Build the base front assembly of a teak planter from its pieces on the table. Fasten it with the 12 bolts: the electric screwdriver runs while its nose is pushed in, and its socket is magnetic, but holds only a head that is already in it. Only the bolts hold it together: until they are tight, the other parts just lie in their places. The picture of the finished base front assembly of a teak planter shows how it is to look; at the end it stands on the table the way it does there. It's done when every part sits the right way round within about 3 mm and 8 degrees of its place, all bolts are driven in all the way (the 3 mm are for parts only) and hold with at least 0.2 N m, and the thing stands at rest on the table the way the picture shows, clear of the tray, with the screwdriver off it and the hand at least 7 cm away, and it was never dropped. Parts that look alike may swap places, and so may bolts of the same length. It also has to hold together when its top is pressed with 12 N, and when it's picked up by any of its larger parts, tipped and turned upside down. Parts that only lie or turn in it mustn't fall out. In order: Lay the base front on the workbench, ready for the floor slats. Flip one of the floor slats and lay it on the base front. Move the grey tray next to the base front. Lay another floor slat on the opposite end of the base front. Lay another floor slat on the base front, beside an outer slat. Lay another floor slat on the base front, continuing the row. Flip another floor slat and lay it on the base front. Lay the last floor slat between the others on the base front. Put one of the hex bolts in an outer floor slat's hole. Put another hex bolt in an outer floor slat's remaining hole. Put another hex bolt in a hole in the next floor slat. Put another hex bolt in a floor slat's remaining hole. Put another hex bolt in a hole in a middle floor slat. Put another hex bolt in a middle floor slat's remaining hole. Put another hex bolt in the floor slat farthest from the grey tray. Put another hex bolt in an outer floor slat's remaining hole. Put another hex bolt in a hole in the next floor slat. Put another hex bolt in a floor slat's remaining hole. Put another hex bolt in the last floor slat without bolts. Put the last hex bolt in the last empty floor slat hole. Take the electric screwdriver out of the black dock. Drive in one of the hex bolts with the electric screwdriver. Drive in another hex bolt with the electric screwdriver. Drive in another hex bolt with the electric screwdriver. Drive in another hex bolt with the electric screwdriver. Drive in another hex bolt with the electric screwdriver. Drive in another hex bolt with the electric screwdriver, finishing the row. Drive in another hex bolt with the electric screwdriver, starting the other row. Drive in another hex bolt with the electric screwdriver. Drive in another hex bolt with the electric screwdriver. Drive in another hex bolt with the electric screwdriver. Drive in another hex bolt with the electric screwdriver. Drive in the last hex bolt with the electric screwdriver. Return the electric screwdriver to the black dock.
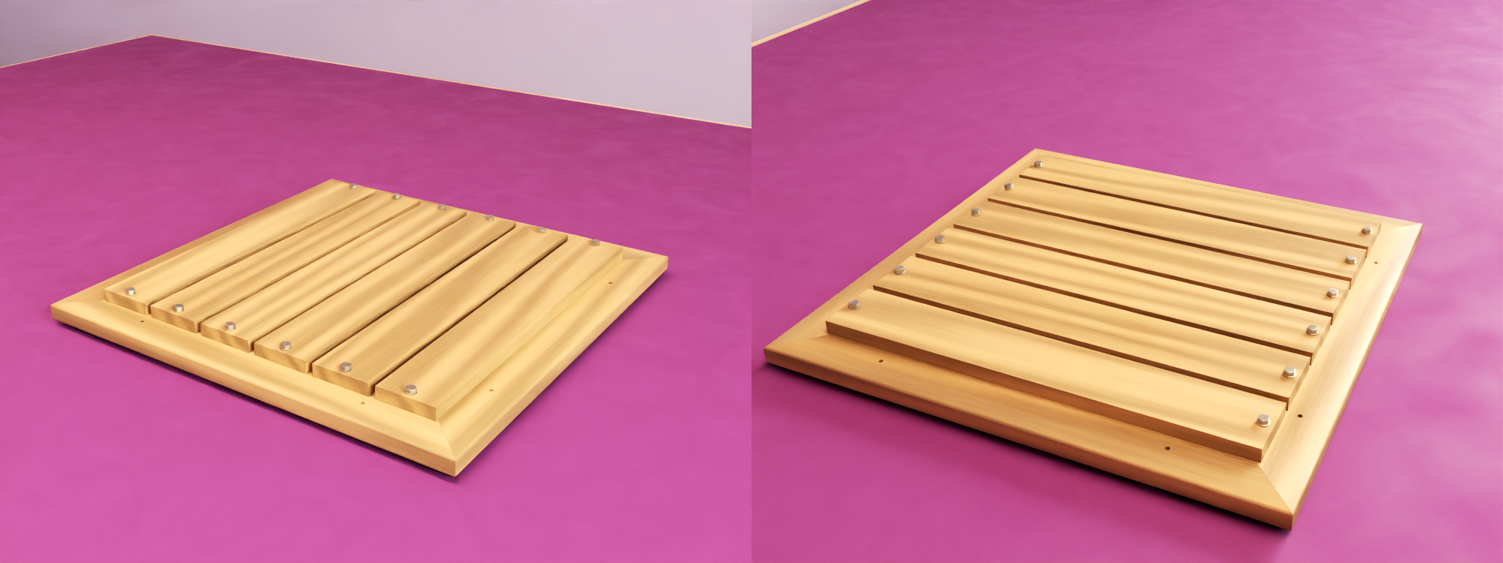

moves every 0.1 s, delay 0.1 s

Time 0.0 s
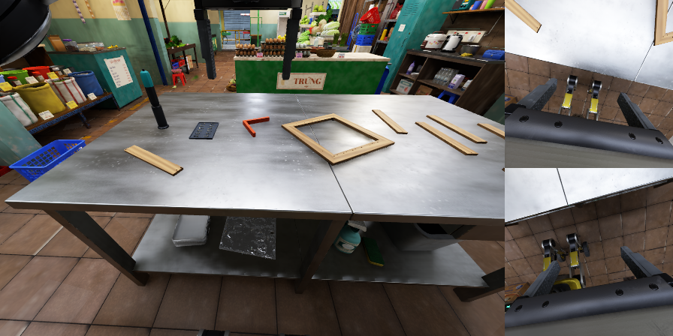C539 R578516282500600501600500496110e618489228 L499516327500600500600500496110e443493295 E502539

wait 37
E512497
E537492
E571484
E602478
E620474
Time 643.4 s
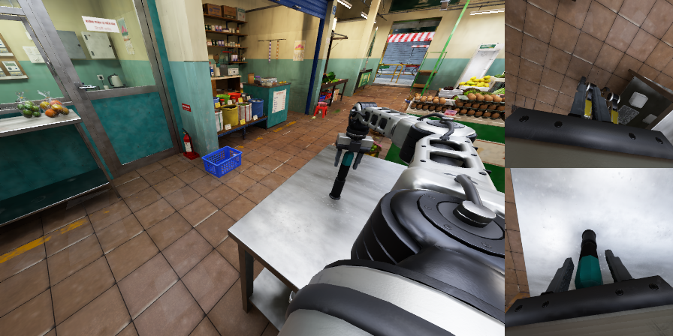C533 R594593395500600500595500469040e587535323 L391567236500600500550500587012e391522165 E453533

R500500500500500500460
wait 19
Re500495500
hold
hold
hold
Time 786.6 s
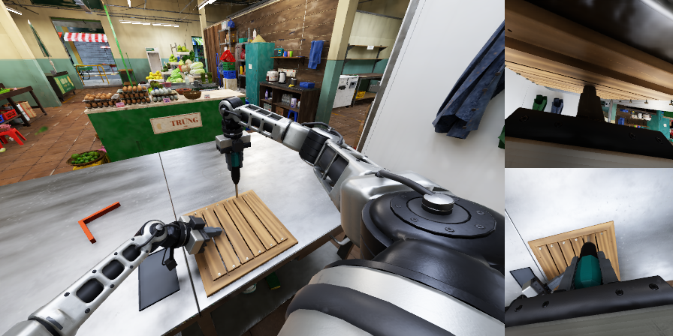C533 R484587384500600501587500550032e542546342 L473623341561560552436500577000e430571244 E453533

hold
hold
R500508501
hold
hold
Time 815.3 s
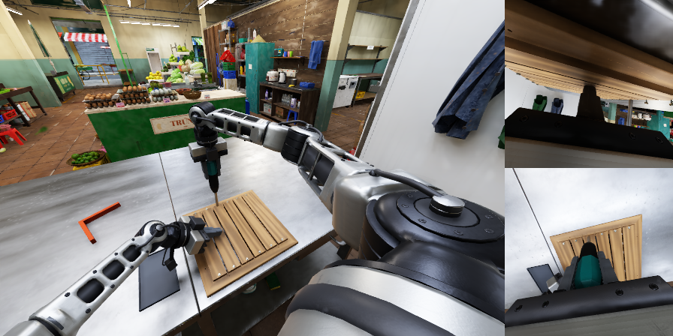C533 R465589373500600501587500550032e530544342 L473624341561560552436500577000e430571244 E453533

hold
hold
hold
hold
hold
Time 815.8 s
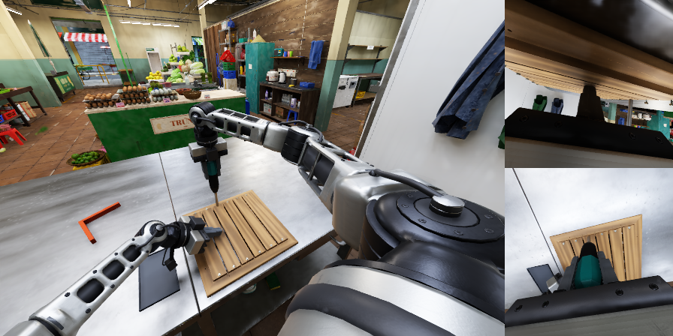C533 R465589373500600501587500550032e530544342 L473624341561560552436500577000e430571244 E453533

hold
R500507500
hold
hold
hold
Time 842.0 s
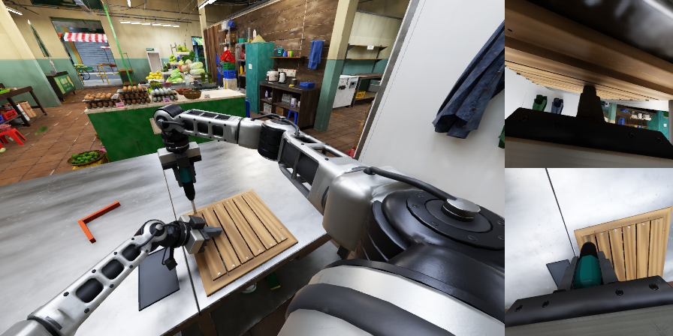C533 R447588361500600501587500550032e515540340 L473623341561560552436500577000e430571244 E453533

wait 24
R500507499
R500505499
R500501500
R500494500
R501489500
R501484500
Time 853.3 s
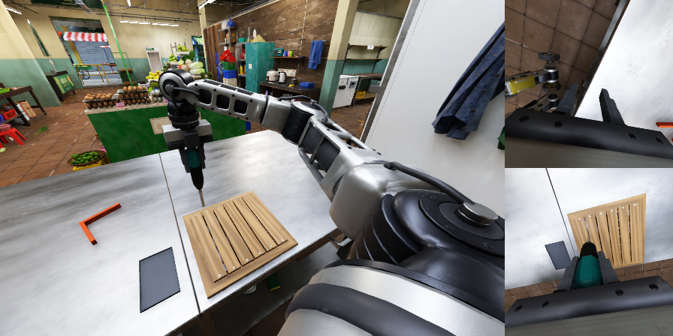C533 R462567350499600501587500550032e529532342 L392594236500600500435500576040e391531164 E453533

R534483476
R533482476
R531484477
R527486480e523494497
R519490486
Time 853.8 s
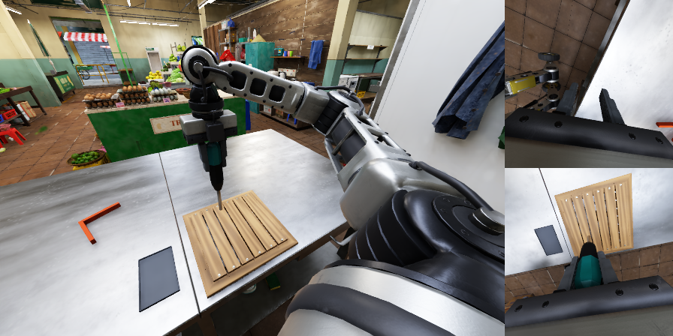C533 R479558338499600501587500550032e546526342 L392593236500600500435500576040e391530164 E453533

R510493492
R504497497
hold
hold
hold
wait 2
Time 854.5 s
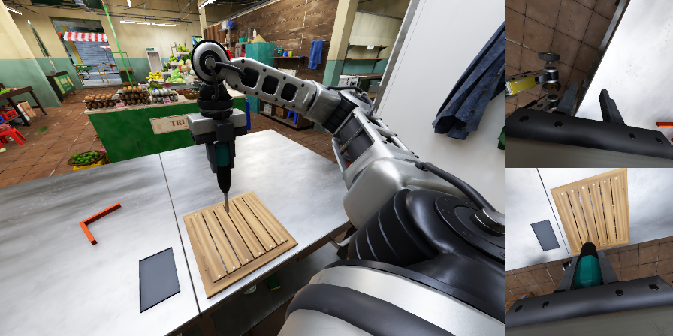C533 R483557335500600500587500550032e551526341 L392594236500600500435500576040e391530164 E453533

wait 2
B500500501
R498499499 L499500498 B500500506
R494499498500499500500 L499500494500499500500 B500500513
R490499497500497500500 L498500490500498500500 B500500520
R488498497500497500500 L498500487500497500500 B500500527
R487498497500497500500 L499500486500497500500 B500500535
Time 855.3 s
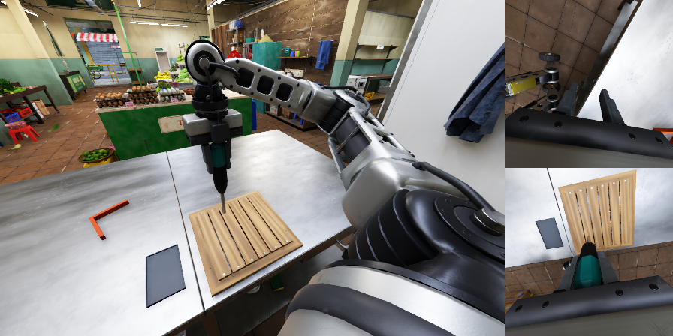C533 R480557334500600500585500552032e550526341 L391594233500600500434500575040e391530163 E453533

R487499496500497500500 L499500486500497500500 B500500542
R487499496500496500500 L499500487500497500500 B500500548
R488499496500497500500 L499500488500497500500 B500500553
R489499496501497500500 L499500488500497500500 B500500559
R490499496501497500500 L499500488500497500500 B500500564
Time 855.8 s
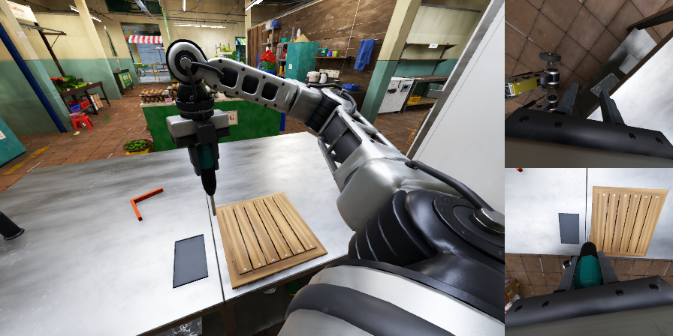C533 R473557332500600500582500557032e540525342 L390594225500600500429500571040e395532154 E453533

R490498497500498501500 L500500489500497500500 B500500569
R491498497500498501500 L500500490500498500500 B500500573
R492499497500498500500 L500500491500498500500 B500500577
R493499497500498500500 L500500492500498500500 B500500580
R494499497500498500500 L500500493500498500500 B500500582
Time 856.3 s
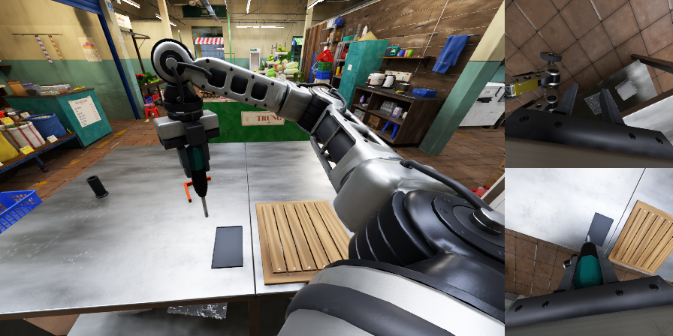C533 R468557331500600500579500561032e536525342 L390594220500600500426500567040e398532149 E453533

R495498498 L500500495 B500500583
R496498498500499500500 L500500496500499500500 B500500585
R497499498 L500500496 B500500586
R498499499 B500500586
B500500585
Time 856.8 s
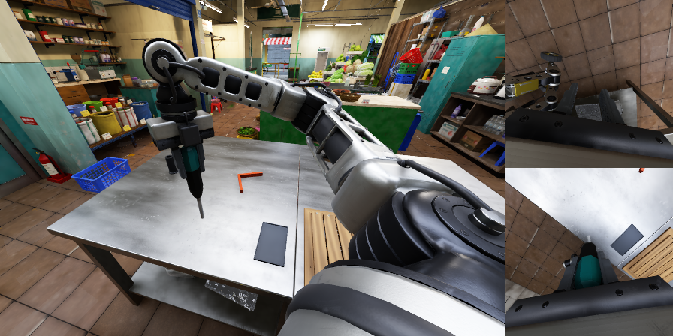C533 R466557330500600500578500562032e534524342 L390594218500600500425500566040e399533147 E453533

R501499500 B500500583
R502499500 L500500501 B500500581
R503499501 L500500503 B500500579
R504498501500501500500 L500500504500501500500 B500500576
R505498501 L500500505 B500500572
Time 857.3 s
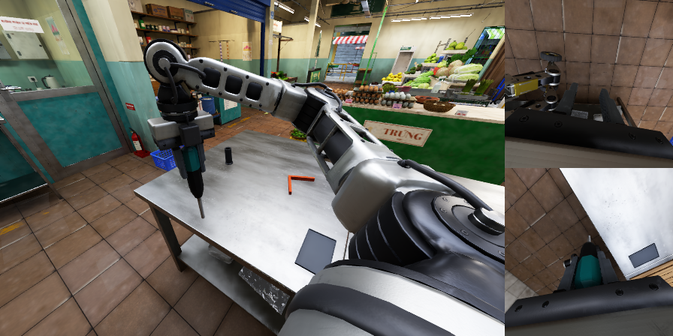C533 R467557330500600500579500562032e535525342 L390594219500600500425500567040e398533148 E453533

R506498502500502500500 L500500506500502500500 B500500568
R507499503 L501500507 B500500563
R508499503500502500500 L501499509500502500500 B500500558
R510499503500502500500 L500499510500502500500 B500500552
R510499503500503500500 L500500510500503500500 B500500546
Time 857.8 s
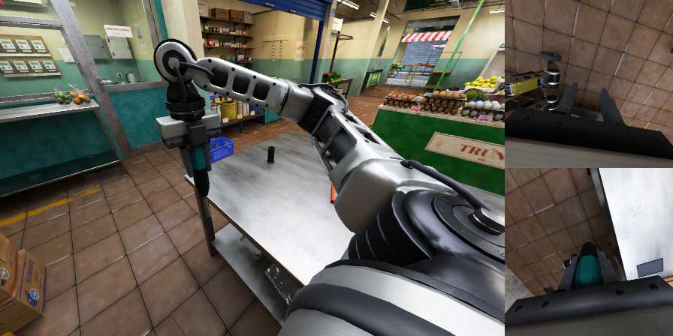C533 R470557332500600500581500559032e540525341 L390594223500600500427500569040e395532153 E453533

R511499503500503500500 L501500511500503500500 B500500539
R512499503500503500500 L501500512500503500500 B500500533
R512499504500503500500 L501500512500503500500 B500500526
R512499503500503500500 L501500512500503500500 B500500519
R513499503500503500500 L502500513500503500500 B500500511
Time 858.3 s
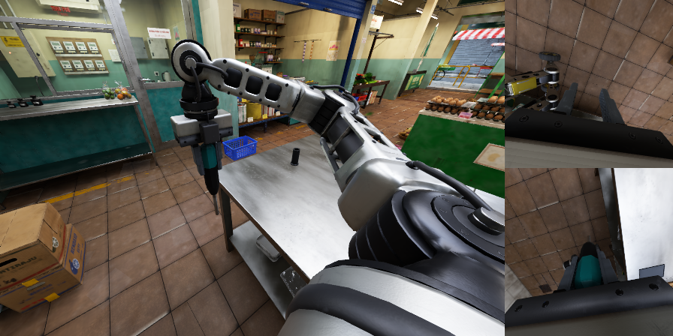C533 R476557334500600500584500555032e544526342 L391594229500600500431500573040e393532157 E453533

R514499503500503500500 L502500514500503500500
R514499503500503500500 L502500514500503500500 B504500498
R512499503500503500500 L502500512500503500500 B511500495
R509499503500503500500 L501500510500503500500 B520500492
R506499502 L500500508 B527500489
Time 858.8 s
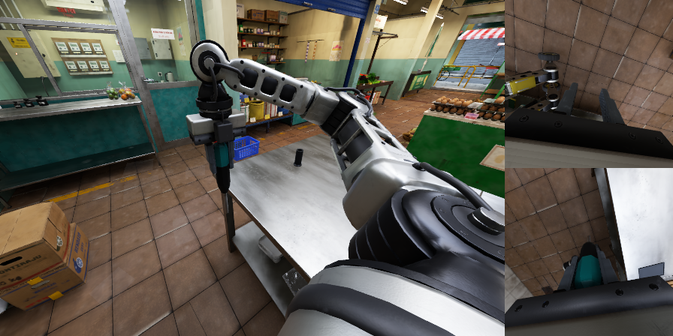C533 R483557335499600501587500550032e550527341 L391594236500600500436500576040e391531163 E453533

R505499501500501500500 L500500506500501500500 B534500486
R505499501500501500500 L500500506500501500500 B540499483
R505499502500502500500 L500501506500502500500 B547499480
R505499502 L501501506 B553499478
R504499501500501500500 L500500505500501500500 B558499476
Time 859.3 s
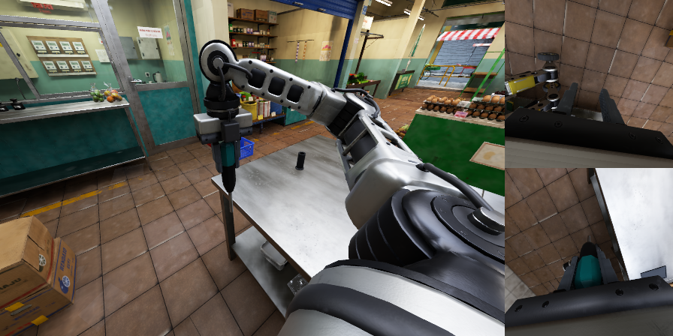C533 R486556336499600501588500547032e554527340 L392594239500600500438500578040e389531168 E453533

R504499500500501500500 L500500504500501500500 B562498474
R504499501 L500500504 B565498472
R504499501500501500500 L501500504500501500500 B568498471
L500500503500501500500 B571498470
R501499500 B573498469
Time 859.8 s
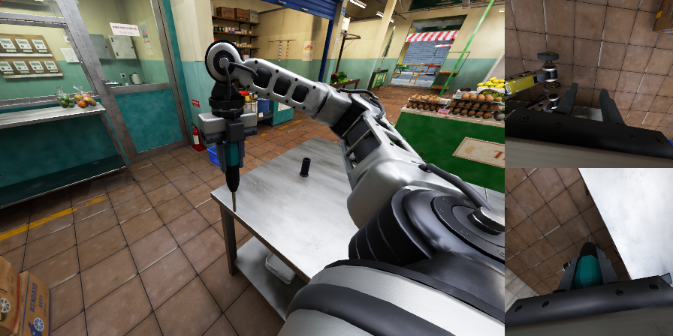C533 R488556336499600501589500546032e556528340 L392594241500600500439500579040e389531170 E453533

L500500501 B573498469
R502499500 B573498469
R501499499500501500500 B572498469
R500499500 B570498470
R499499500 B567498472
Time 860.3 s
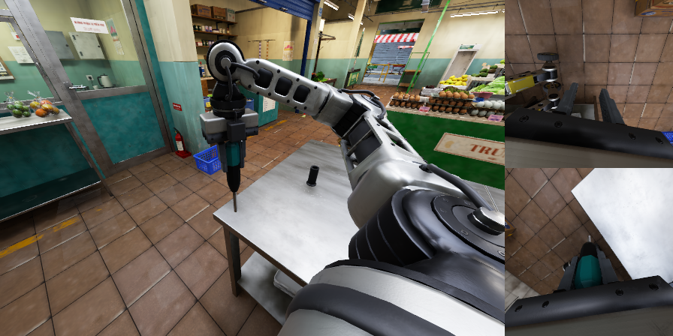C533 R489557336499600501589500545032e557528340 L392594241500600500439500580040e389531170 E453533

R499499500500499500500 L500500498 B564498473
R498499499 L500500497 B560499475
R498499499 L500500497 B555499477
R497498499500499500500 L500500496500499500500 B549499479
R497498499 L500499496 B543499481
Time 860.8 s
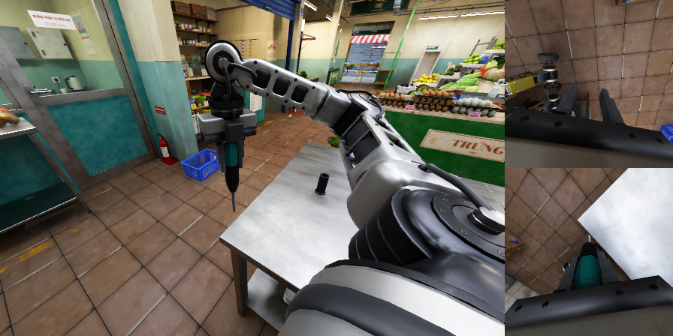C533 R488557336500600501589500546032e555527340 L392594240501600500439501579040e390531169 E453533

R497499499500499500500 L500499496500499500500 B537500484
R496499499500499500500e497496500 L500499495 B531500487
R495498498500499500500 L500500494500498501500e502497495 B523500490
R496497499500499500500 L500500494 B515500493
R496498498500498500500 L500499494501498500500 B508500497
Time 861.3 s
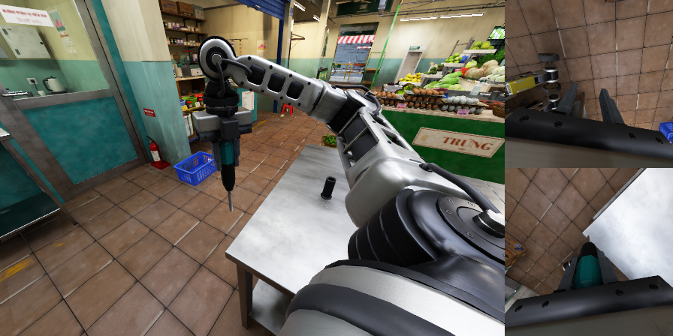C533 R485555336500600500588500548032e553525340 L392592238500600499437500578040e390528166 E453533

R495498498 L500499493
R495499498500499500500 L500500494500499500500
R497499499500499500500 L500500497
hold
R499499500 L499500499
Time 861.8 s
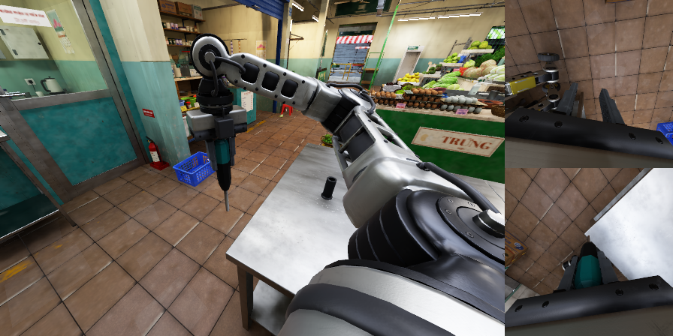C533 R483555335500600500587500550032e551525341 L392592236500600500436500577040e391529164 E453533

hold
hold
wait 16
R504499502500501500500
R509499505500502500500
R520500511500505500500
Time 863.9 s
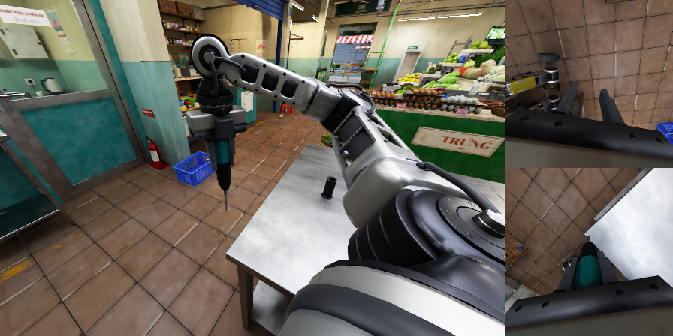C533 R484555336500600500587500549032e552525341 L391592236500600500436500577040e391529164 E453533

R530501517500507500500
R538502522500509500500
R542502525500510500500
R543502525500511500500
R543501525500511500500
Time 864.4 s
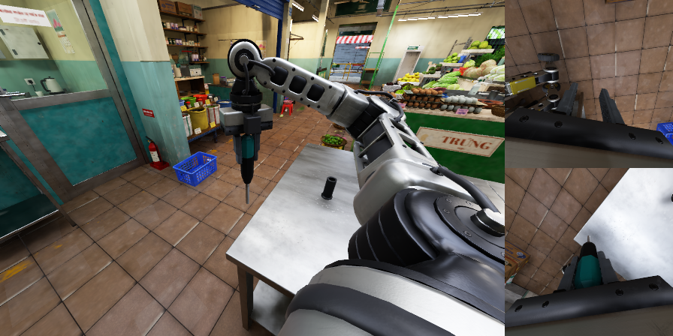C533 R500556345499600500593500537032e566529337 L391592236500600500436500577040e391529164 E453533

R542501525500511499500
R542502526500511499500
R542502526501511500500
R543502525501510500500
R543502524500510500500
